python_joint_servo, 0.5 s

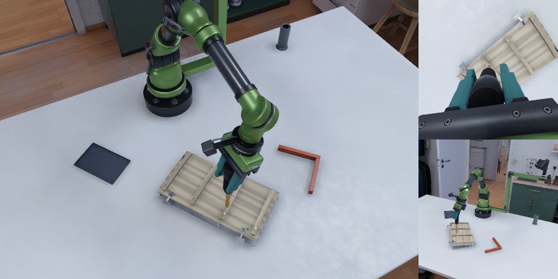R joints -2 30 3 75 -46 92 -114, 482 -32 208, -1 -29 -96, -100 -9 4, 39. Camera 854 -260 967, -53 26 -81, 45 90 0
arm.servo_j([-0.031, 0.523, 0.053, 1.315, -0.811, 1.609, -1.992])
arm.gripper.move(0.039)

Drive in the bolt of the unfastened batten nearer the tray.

arm.servo_j([-0.020, 0.535, 0.051, 1.313, -0.805, 1.589, -1.992])
arm.gripper.move(0.000)
